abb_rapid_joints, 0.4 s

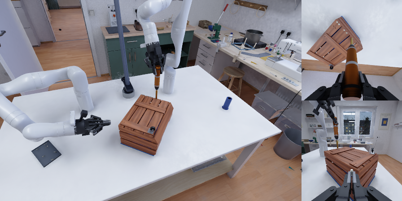R joints -68 79 -64 112 -14 49 119, 420 -223 182, 0 99 -15, 100 0 1, 2. L joints 51 -8 -15 109 28 71 98, 298 114 367, 49 6 -87, -13 99 0, 31. Camera 1016 -216 807, -71 29 -64, 36 93 3
T_ROB_R: MoveAbsJ [-67.6,79.4,-64.4,111.7,-13.6,49.5,119.5], vmax, fine, tool0;
T_ROB_R: g_MoveTo 2.2;
T_ROB_L: MoveAbsJ [51.1,-7.5,-15.4,109.4,27.6,71.3,98.3], vmax, fine, tool0;
T_ROB_L: g_MoveTo 30.6;

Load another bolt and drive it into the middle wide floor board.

T_ROB_R: MoveAbsJ [-67.3,79.6,-64.3,111.6,-13.8,49.5,119.2], vmax, fine, tool0;
T_ROB_R: g_MoveTo 1.7;
T_ROB_L: MoveAbsJ [51.0,-7.3,-15.3,110.3,27.6,70.4,97.9], vmax, fine, tool0;
T_ROB_L: g_MoveTo 1.1;
